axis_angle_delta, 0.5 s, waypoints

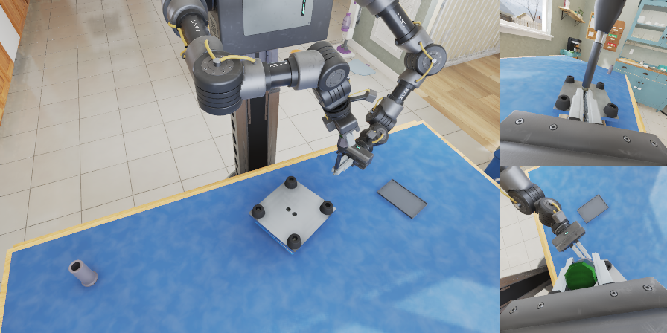R 450 102 312, 2 43 -90, 100 -4 0, 33. L 446 104 160, 42 -91 -6, -91 -42 0, 4. Base. Camera 981 -349 929, -63 18 -75, 31 95 -2

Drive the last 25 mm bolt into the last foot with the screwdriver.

right position: 0.1 -0.1 -0.8; rotation: -0.91 0.22 0.35 0.3; gripper: 0.0
left position: 0.1 0.0 0.1; rotation: -0.54 -0.84 0.00 0.2; gripper: 0.6
base: 0.0 0.0 0.1
